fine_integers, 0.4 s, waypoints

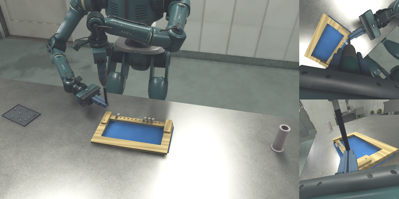R 474 -15 79, 35 93 -13, 94 -35 1, 2. L 479 -6 245, -1 0 -100, -92 -40 1, 36. Base. Camera 1361 393 832, -77 -18 -61, -23 97 0
47432,-1459,7868,-15754,-11013,-13926,174,47932,-633,24514,26292,-17163,-161,3567,0,0,0

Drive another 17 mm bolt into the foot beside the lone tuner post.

47433,-1460,7866,-15733,-11011,-13942,1674,47922,-633,24571,26305,-17174,-151,65,0,6,1
